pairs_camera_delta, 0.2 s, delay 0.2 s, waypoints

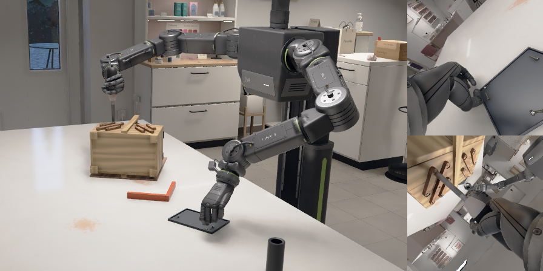R -338 -155 1813, -41 39 -82, 91 29 -31, 0, tips 13 39 102, 17 47 104, 5 28 97, -11 39 103, -24 40 91. L 19 240 1417, -4 96 26, 58 -19 79, 3, tips 14 -28 90, 15 -51 92, 6 -36 62, -9 -34 56, -18 -33 50. Base. Camera 622, 4 -97 -26

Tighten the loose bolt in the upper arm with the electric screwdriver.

R: position x=+1 y=+3 z=+1 rotation rx=+0.4 ry=+0.4 rz=-0.1 thumb thumb_x=-1 thumb_y=+10 thumb_z=-4 index index_x=+0 index_y=-9 index_z=-3 middle middle_x=+0 middle_y=-1 middle_z=+0 little little_x=+1 little_y=-1 little_z=-1 | L: position x=+0 y=+0 z=+0 rotation rx=+0.2 ry=+0.1 rz=+0.5 grip=+1 thumb thumb_x=+0 thumb_y=-1 thumb_z=+0 index index_x=+0 index_y=-1 index_z=+0 middle middle_x=+0 middle_y=-1 middle_z=+0 ring ring_x=+0 ring_y=+0 ring_z=+0 little little_x=+0 little_y=+0 little_z=-1 | base forward=+0 left=+0 turn_left=+0.0
